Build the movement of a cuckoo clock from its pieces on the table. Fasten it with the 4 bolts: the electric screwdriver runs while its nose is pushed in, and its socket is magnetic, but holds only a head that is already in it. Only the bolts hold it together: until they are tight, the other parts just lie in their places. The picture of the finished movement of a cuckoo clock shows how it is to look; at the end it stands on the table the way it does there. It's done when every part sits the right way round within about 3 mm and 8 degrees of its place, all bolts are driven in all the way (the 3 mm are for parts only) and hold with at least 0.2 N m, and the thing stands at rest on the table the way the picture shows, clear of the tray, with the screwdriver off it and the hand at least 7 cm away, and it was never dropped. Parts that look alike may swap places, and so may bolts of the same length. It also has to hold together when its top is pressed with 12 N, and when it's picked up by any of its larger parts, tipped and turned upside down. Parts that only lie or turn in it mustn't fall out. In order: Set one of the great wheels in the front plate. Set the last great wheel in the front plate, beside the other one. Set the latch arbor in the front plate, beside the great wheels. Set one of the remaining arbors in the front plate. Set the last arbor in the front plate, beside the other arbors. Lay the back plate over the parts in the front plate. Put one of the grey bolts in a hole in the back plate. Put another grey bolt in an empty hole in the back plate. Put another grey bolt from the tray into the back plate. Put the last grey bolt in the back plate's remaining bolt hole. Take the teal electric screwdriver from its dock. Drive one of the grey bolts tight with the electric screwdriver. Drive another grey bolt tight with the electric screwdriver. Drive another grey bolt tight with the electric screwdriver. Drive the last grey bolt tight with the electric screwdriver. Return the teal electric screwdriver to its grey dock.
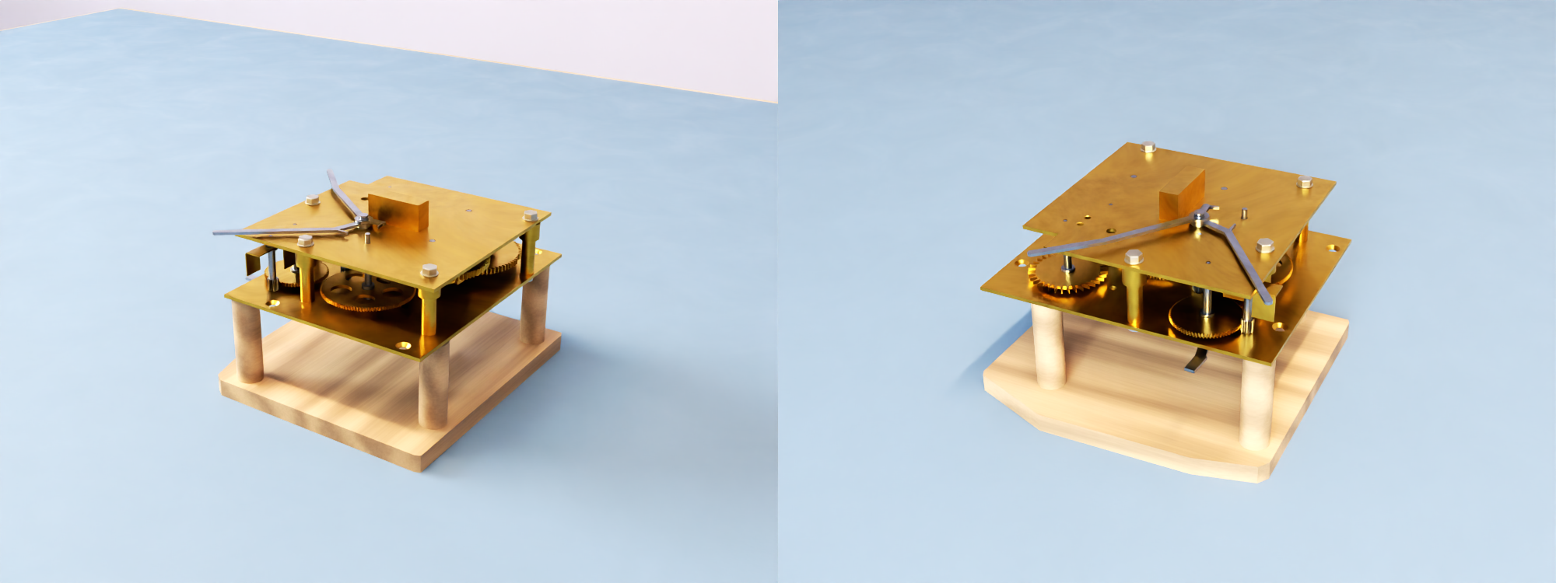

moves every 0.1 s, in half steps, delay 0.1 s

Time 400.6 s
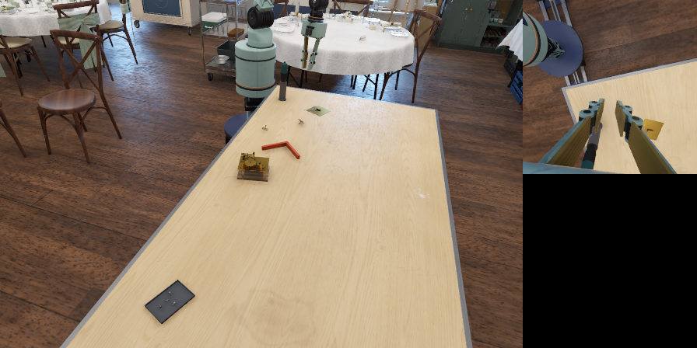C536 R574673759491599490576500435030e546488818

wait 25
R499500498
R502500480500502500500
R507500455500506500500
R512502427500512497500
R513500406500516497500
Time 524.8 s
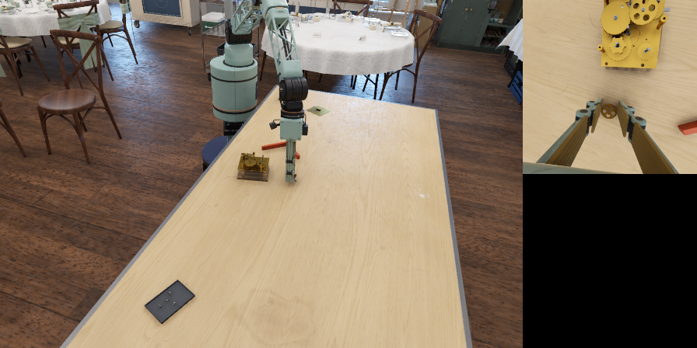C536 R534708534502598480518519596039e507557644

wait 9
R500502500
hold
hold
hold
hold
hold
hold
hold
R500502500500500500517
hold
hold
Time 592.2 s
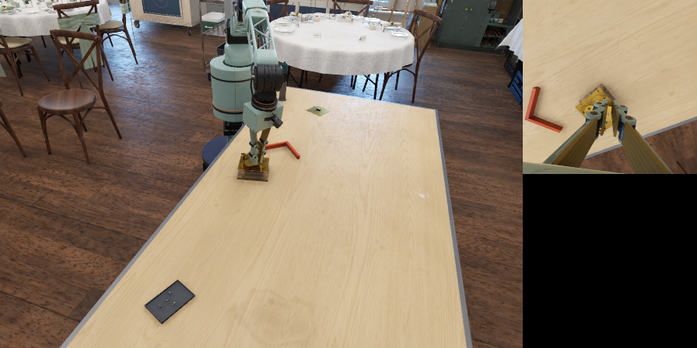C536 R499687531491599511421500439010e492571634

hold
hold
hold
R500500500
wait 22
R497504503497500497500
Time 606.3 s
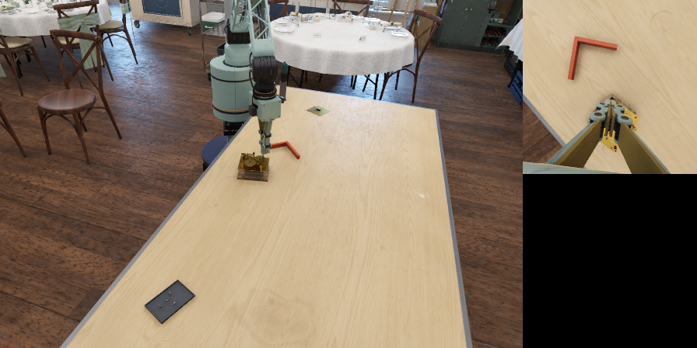C536 R509691554504600503540501409000e491542650

R500500500
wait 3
R500502500
R500504500
R500506500
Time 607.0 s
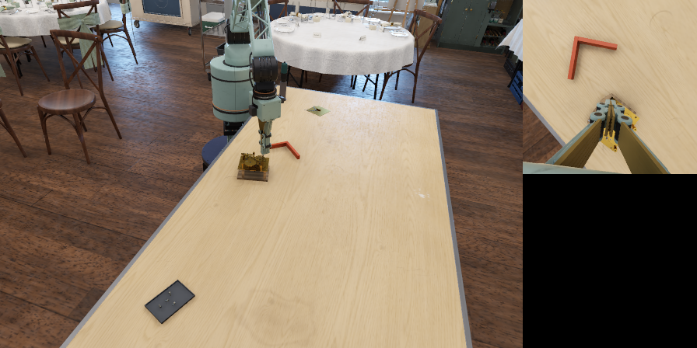C536 R509692553504600503541501409000e491543650

hold
hold
hold
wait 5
R499502498501500502500
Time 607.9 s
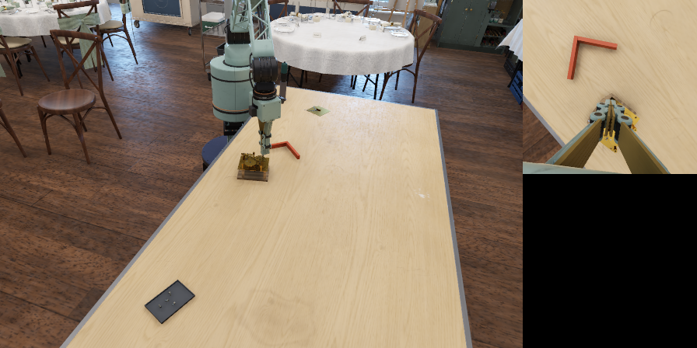C536 R509692553504600503541501409000e491543650

R500502497
hold
hold
hold
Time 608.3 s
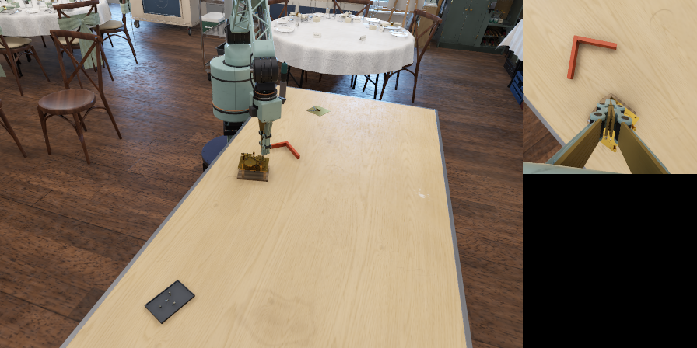C536 R509692553503600503540501409000e491543649

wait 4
R500500500
R500496500
R500494500
R498494501
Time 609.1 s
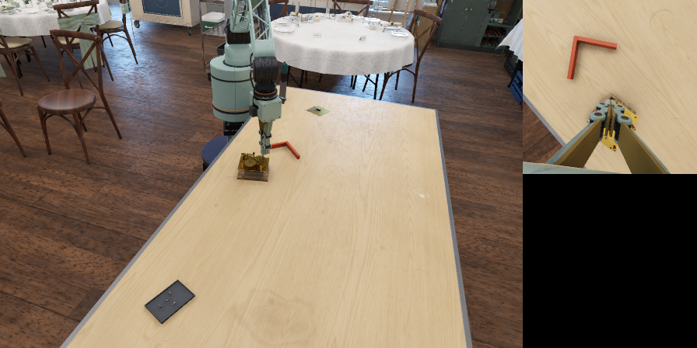C536 R509691553503600503540501409000e491543650

hold
R500500500
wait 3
R504494502
R513482503497500503500
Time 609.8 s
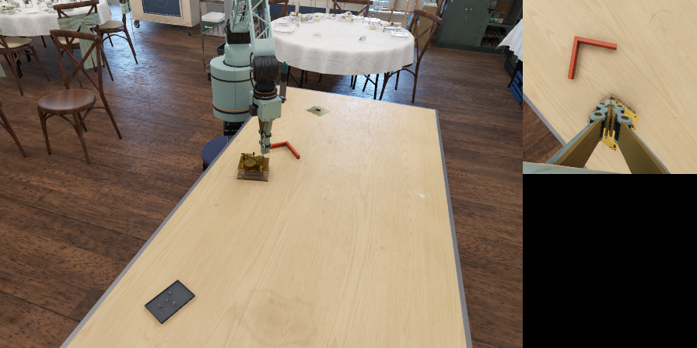C536 R509691553503600503540501409000e491542650

R521474503497500505500
R527476504497500505500
R523488502498500504500
R513494503
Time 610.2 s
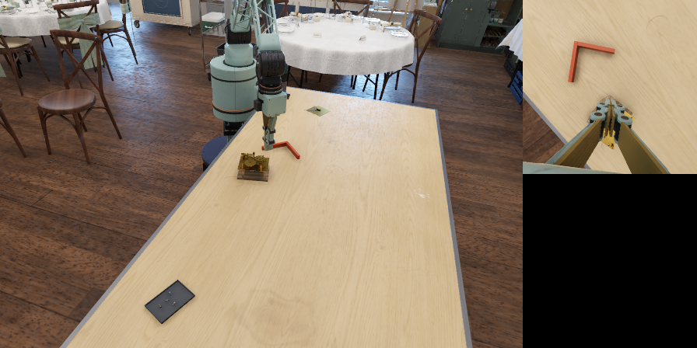C536 R513686554501600501540500409000e495539653

R504498499
hold
hold
hold
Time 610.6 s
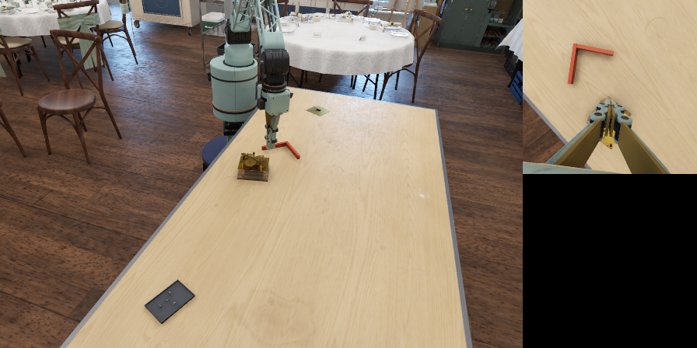C536 R514686554500600501540501409000e496539653

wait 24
R500498500500502500514
R495484497500516503509
R488470492501530504500
R480470485502542506500
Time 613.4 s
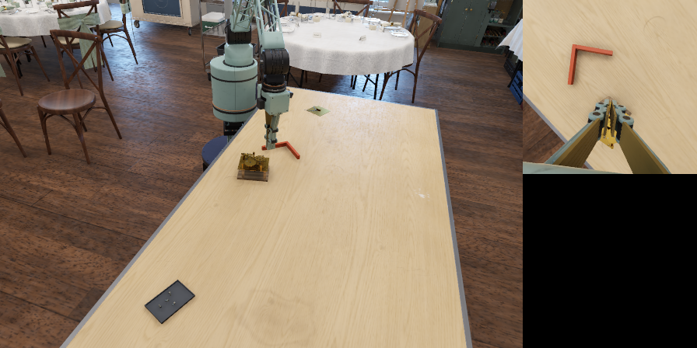C536 R513684553499600501533501405012e495538654

R472480476504550507500
R468492472503556510500
R466502471502560512500
R469518476499558511500
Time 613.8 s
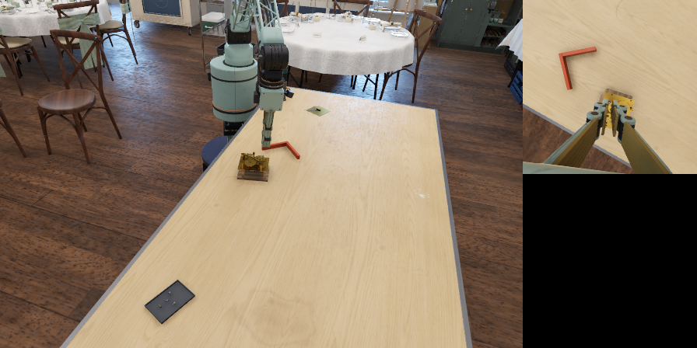C536 R507679548494600504494503400008e494544649

R475528479499554511500
R482534484499544511500
R488536489498534510500
R495524497497518505500
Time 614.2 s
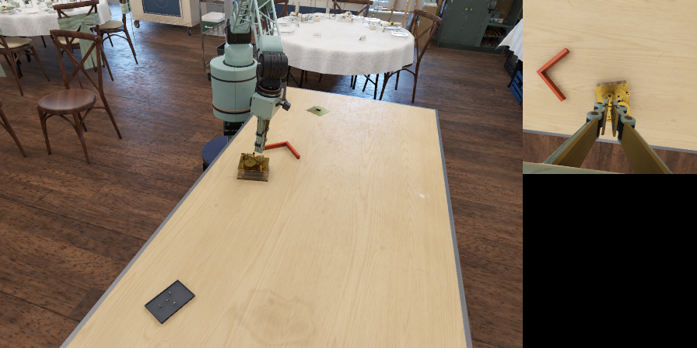C536 R502685544489599507457502410008e494552644

hold
hold
R500500500500500500500
hold
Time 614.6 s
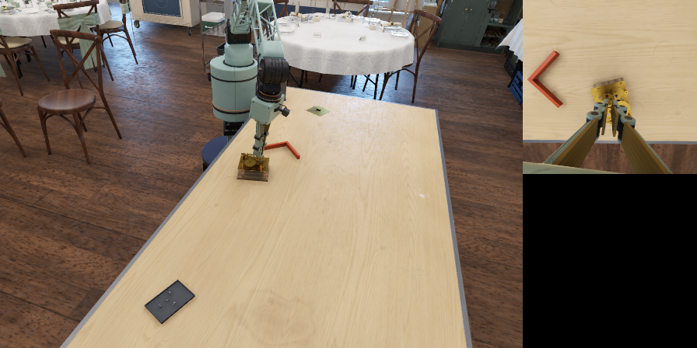C536 R501687544488599506453500412008e495553644

hold
hold
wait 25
R497502503499500498500
R491506505498500494500
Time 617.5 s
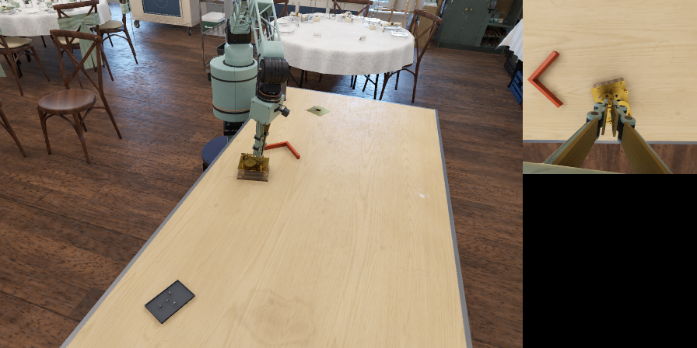C536 R501687544488599506453500412008e494552644

R481512508495498491500
R472516513493498488500
R470516517490500485500
R472512516491502486500
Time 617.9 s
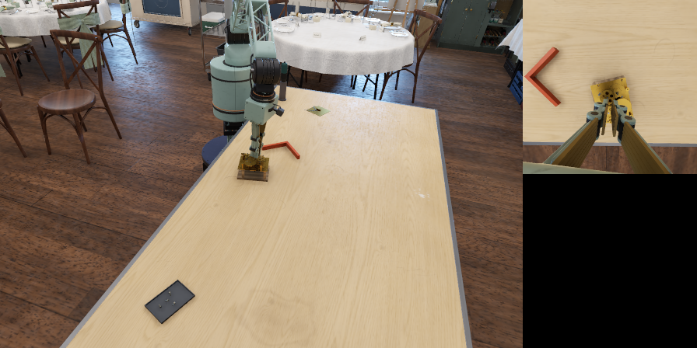C536 R497691546494600502453499412008e488546647

R481506511495502491500
R491504505498500494500
R496500501
R498498501500500500500
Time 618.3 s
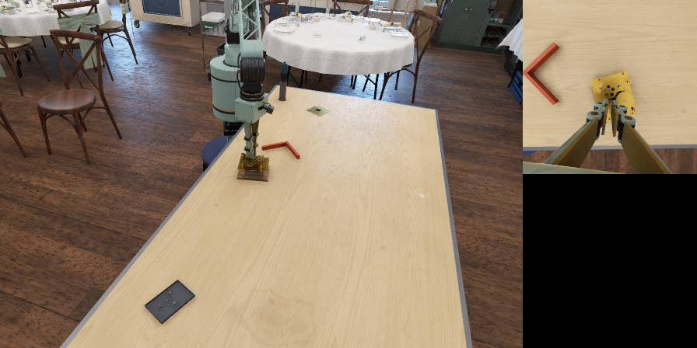C536 R493692548501600498453499412008e484543649

hold
hold
hold
hold
hold
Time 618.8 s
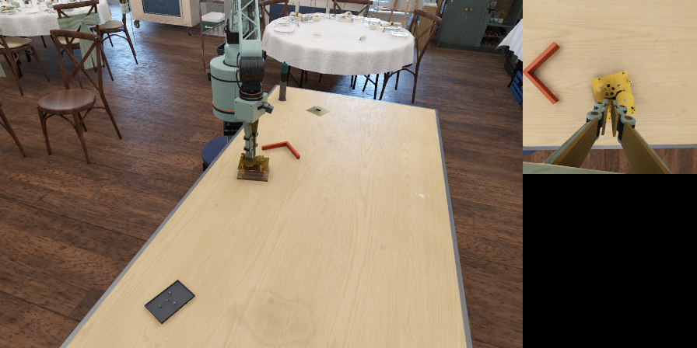C536 R493692549500600498453499412008e484543649

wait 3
R500502500
R500504500
R500506500
R500504500
hold
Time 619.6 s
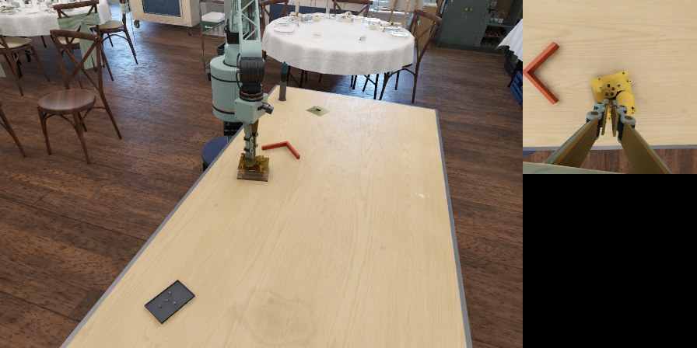C536 R493692549500600499453499412008e484543649

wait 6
R500498500
R500494500
hold
hold
hold
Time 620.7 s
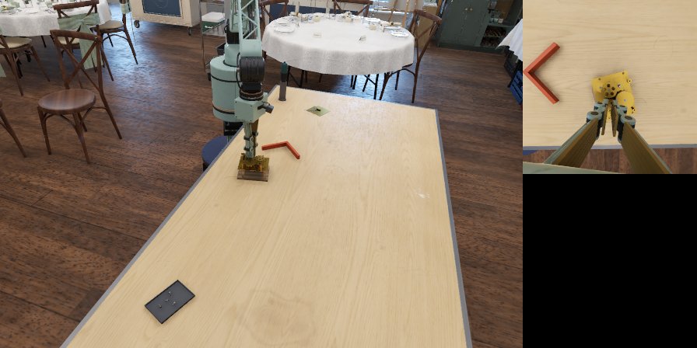C536 R493692549500600498453499412008e484543649

hold
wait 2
R509492495503500503500
R521480488506500510500
R534478482510500515500
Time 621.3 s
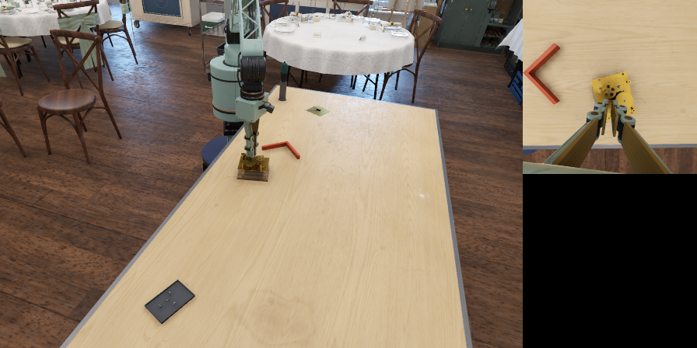C536 R495690547498600500453499412008e487544648

R542484478511500519500
R531494482508500516500
R515500493505500509500
hold
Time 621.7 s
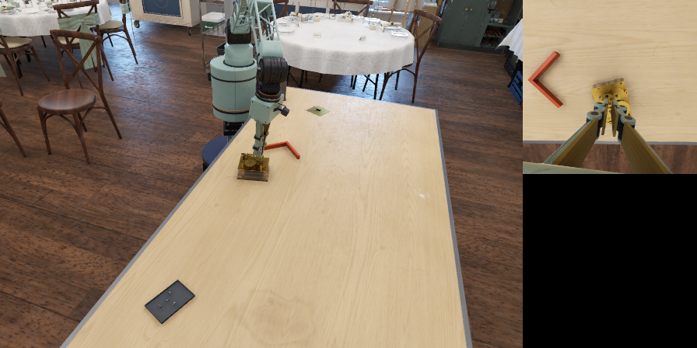C536 R501687544487599507453500412008e495553644

hold
hold
hold
hold
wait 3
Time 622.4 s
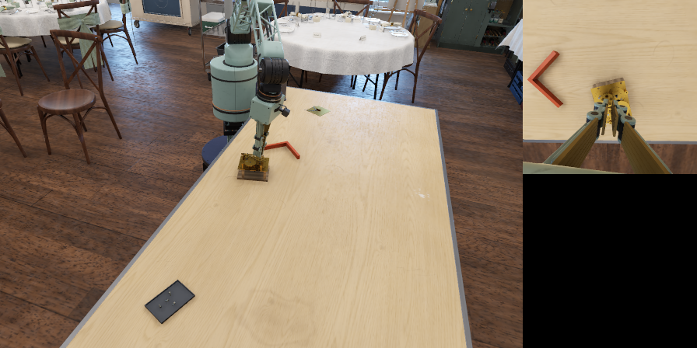C536 R501687544487599507453500412008e495553644

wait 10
R502496499500498500500
R504480502500486497500
R511466507501472494500
R517464514501460492500
R524476519502450490500
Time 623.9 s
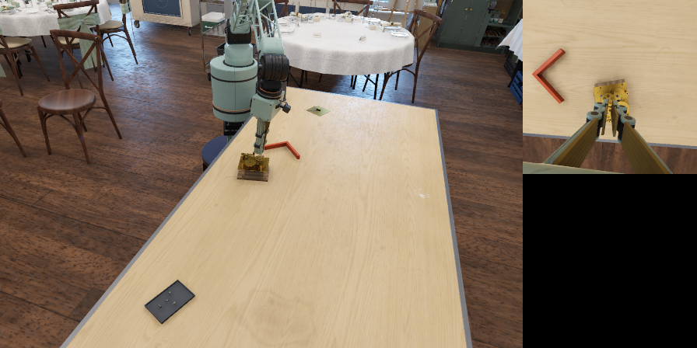C536 R503682545489599505466501406008e495547647

R529486522501444489500
R533496527501440489500
R532508528499442490500
R529516525498446491500
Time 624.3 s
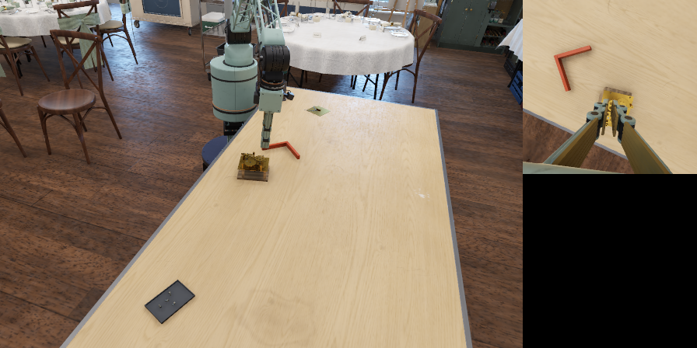C536 R510680550495600502509503400008e495540652

R520526517499454493500
R513530510499466493500
R505520503499482496500
hold
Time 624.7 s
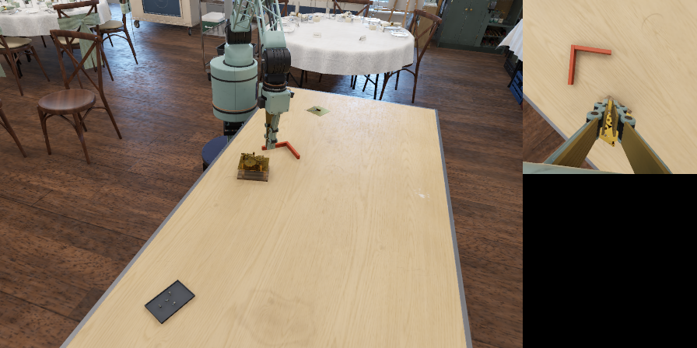C536 R514686554499600501540501408008e496539653

hold
hold
hold
hold
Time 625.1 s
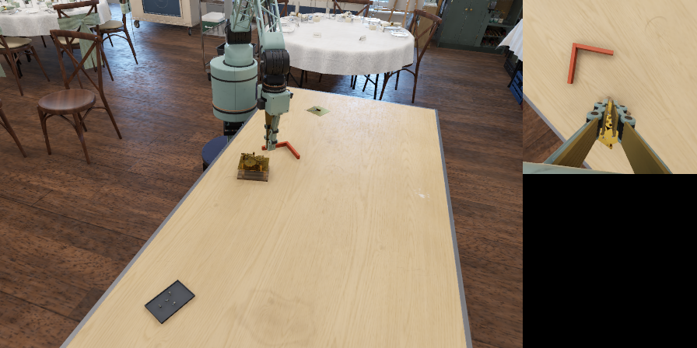C536 R514686554500600500540500408008e496539653

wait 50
R500494500500500500516
R500482500
R500474500
R500472500
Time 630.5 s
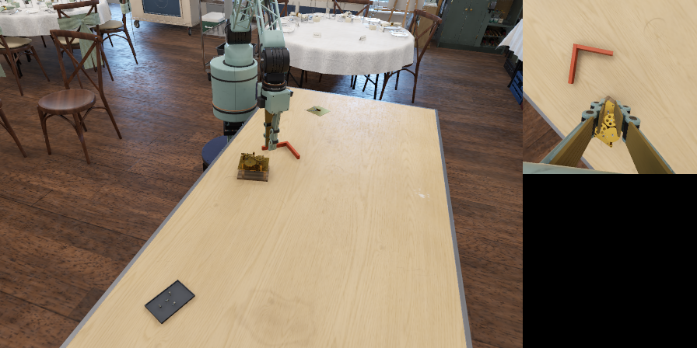C536 R514683554500600500540500408024e495538654

R500480500
R500490500
hold
hold
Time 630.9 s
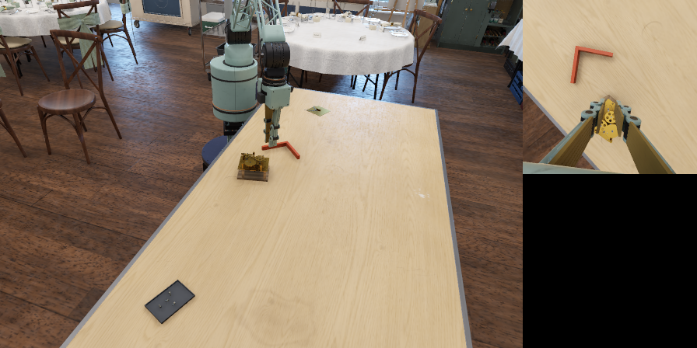C536 R514680554500600500540500408024e495536655

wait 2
B502504500
B506513500
B510523500
B515533500
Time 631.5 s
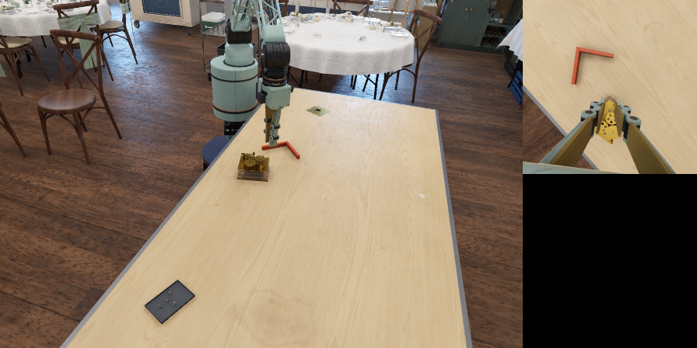C536 R515680557500600501540501408024e497537660

B520542500
B523549500
B524555500
B526558500
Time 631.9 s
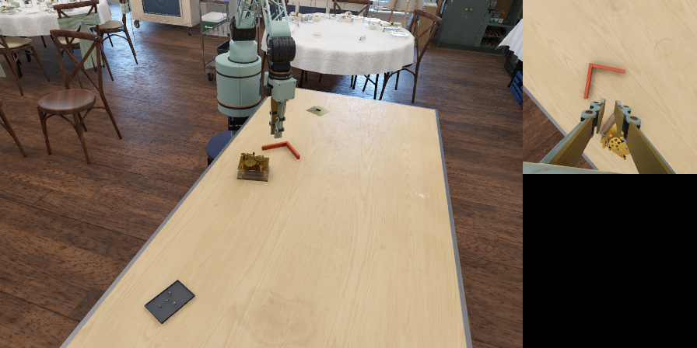C536 R522680577500600501540501408024e505537682

B528559500
R503500500 B527559500
B526557500
B524553500
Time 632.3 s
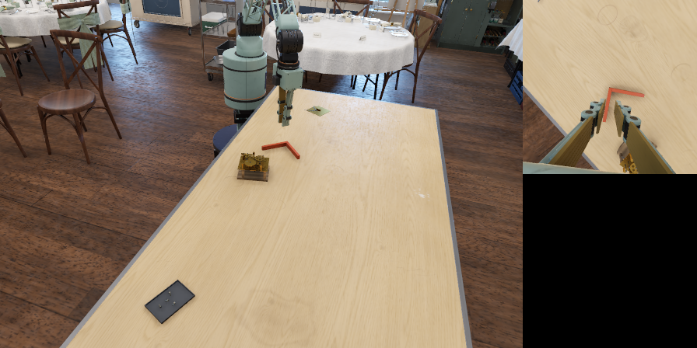C536 R532680604500600500540500408024e514536708

B521548500
B519540500
B515532500
B510522500
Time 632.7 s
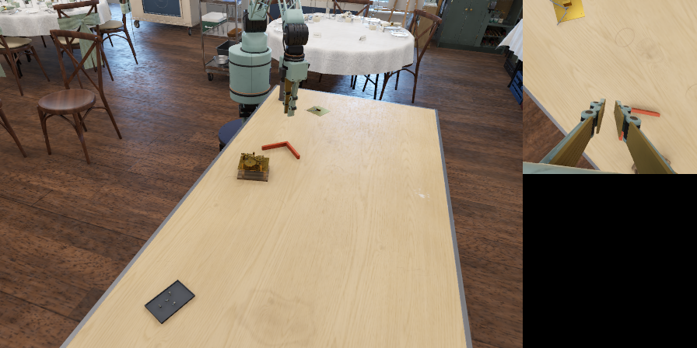C536 R539680624500600500540500408024e521536728

R497500500502500499500 B505512500
hold
hold
hold
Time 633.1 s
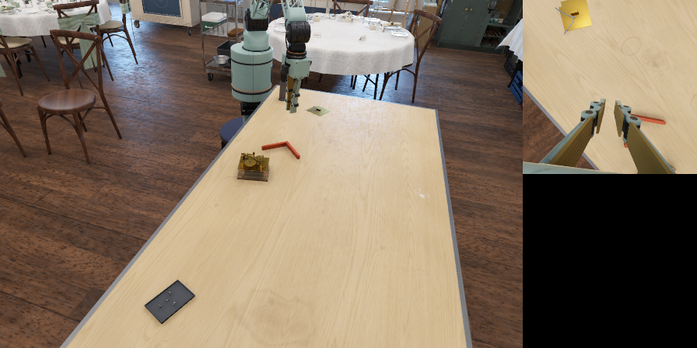C536 R540680629500600500540500408024e522536731

hold
hold
hold
hold
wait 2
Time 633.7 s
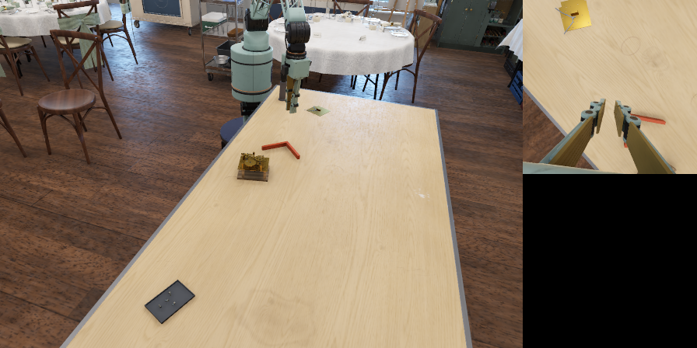C536 R541680629500600501540501408024e522537730

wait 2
R501500502
R511504517500506500500
R527508535500512500500
R546514555500522500500
R559516571500534500500
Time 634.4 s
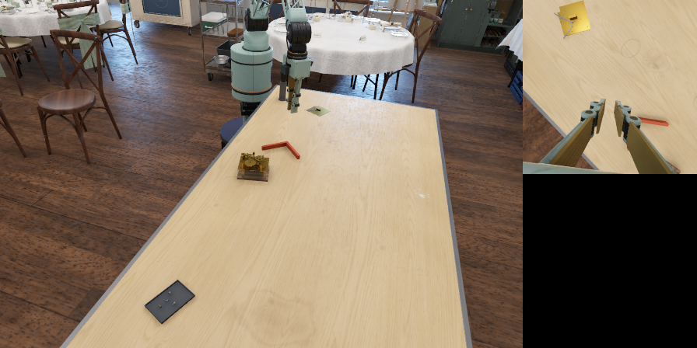C536 R545681634500600500534500406024e525533734

R565520578500542500500
R565520581501548502500
R565522581503554500500
R568522581502556499500
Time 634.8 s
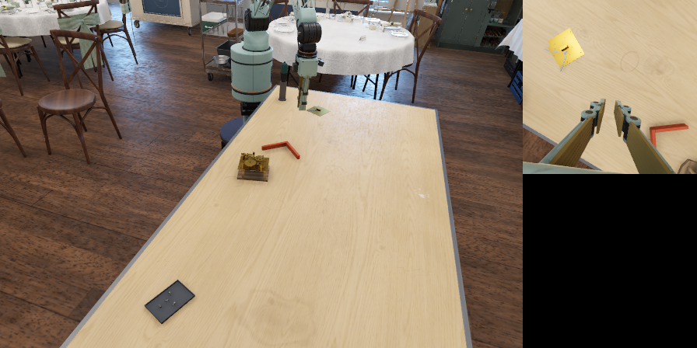C536 R559686651499600499501499400024e534526742

R567520580502556499500
R568518581503556497500
R567520580503554497500
R567520580503550497500
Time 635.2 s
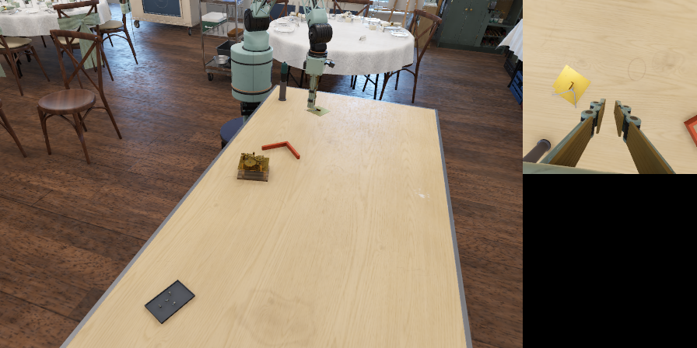C536 R573690669500600498459498409024e544522750

R563520575504544499500
R556518570504536499500
R547514557503526497500
R537512545503516497500
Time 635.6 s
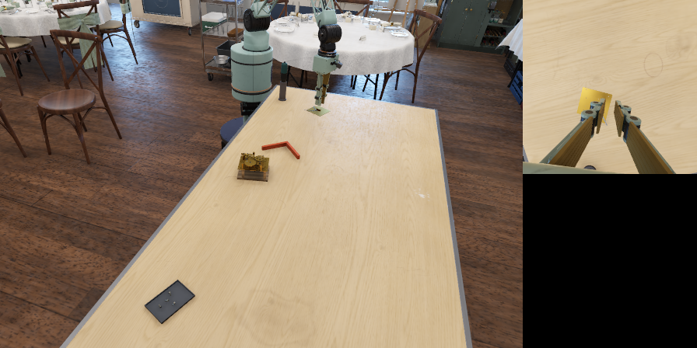C536 R586695685499600499433498426024e552520756

R521508525503508497500
R508504509
hold
hold
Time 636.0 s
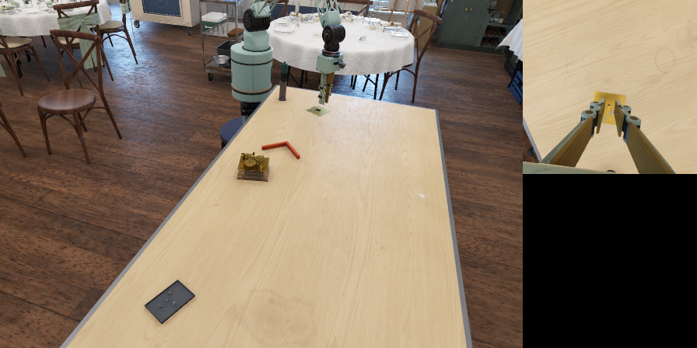C536 R590696690500600499428499430024e554520757

hold
R500500500500500500500
hold
hold
